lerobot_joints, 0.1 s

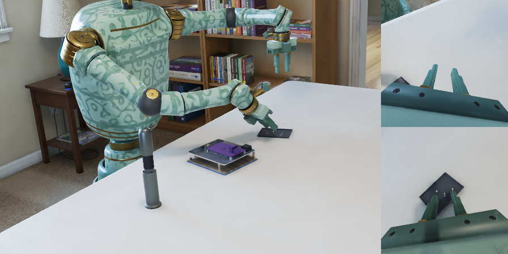R joints 68 -3 -69 61 77 -58 -4, 577 164 802, 23 64 -74, 95 -31 2, 32. L joints 79 78 -64 99 125 -116 28, 459 475 922, 0 0 -100, 50 87 0, 34. Torso joints 254. Base. Camera 1507 -1424 1476, -59 73 -34, 79 61 -8
{"right_j1.pos": 67.7, "right_j2.pos": -2.8, "right_j3.pos": -69.1, "right_j4.pos": 61.1, "right_j5.pos": 77.1, "right_j6.pos": -57.9, "right_j7.pos": -4.0, "right_grip.pos": 29, "left_j1.pos": 79.1, "left_j2.pos": 78.3, "left_j3.pos": -64.5, "left_j4.pos": 98.7, "left_j5.pos": 124.7, "left_j6.pos": -115.7, "left_j7.pos": 27.8, "left_grip.pos": 31, "t1.pos": 254.5, "forward.pos": 0.0, "left.pos": 0.0, "turn_left.pos": 0.0}

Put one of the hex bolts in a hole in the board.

{"right_j1.pos": 66.6, "right_j2.pos": -4.4, "right_j3.pos": -68.7, "right_j4.pos": 58.5, "right_j5.pos": 75.7, "right_j6.pos": -55.0, "right_j7.pos": -4.1, "right_grip.pos": 29, "left_j1.pos": 79.1, "left_j2.pos": 78.3, "left_j3.pos": -64.5, "left_j4.pos": 98.8, "left_j5.pos": 124.7, "left_j6.pos": -115.7, "left_j7.pos": 27.7, "left_grip.pos": 31, "t1.pos": 254.5, "forward.pos": 0.0, "left.pos": -0.1, "turn_left.pos": 0.0}
